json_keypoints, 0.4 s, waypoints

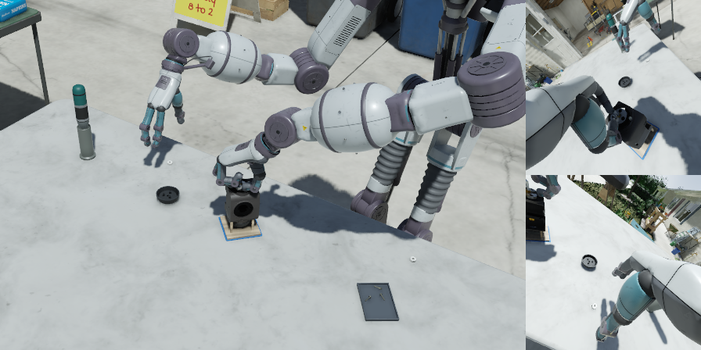R 668 -407 119, -1 0 -100, 94 35 0, 119, tips 21 -14 152, 34 125 155, 9 130 155. L 688 -50 135, 0 0 -100, -58 81 0, 8, tips 24 -38 133, 26 -78 135, 9 -54 93. Base. Camera 1482 913 1112, -54 -59 -60, -76 64 5
{"right": {"points": [669.2, -407.9, 239.0, 603.3, -431.8, 119.3, 733.4, -382.8, 118.6], "thumb": [21.3, -13.6, 151.8], "index": [33.5, 124.7, 155.2], "middle": [8.9, 130.4, 154.9]}, "left": {"points": [687.6, -50.1, 255.2, 679.6, -38.7, 135.2, 695.7, -61.2, 135.2], "thumb": [24.5, -38.2, 133.1], "index": [26.3, -78.3, 135.2], "middle": [8.8, -54.2, 92.6]}, "base": [0.0, 0.0, 0.000]}

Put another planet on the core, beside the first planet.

{"right": {"points": [669.3, -407.9, 239.0, 619.3, -425.8, 119.2, 717.4, -388.8, 118.7], "thumb": [21.1, -13.8, 151.7], "index": [22.5, 129.4, 152.9], "middle": [8.2, 55.0, 99.4]}, "left": {"points": [687.6, -50.1, 255.1, 679.5, -38.6, 135.1, 695.7, -61.2, 135.1], "thumb": [24.4, -37.6, 133.1], "index": [26.0, -77.4, 135.4], "middle": [8.8, -54.3, 92.7]}}
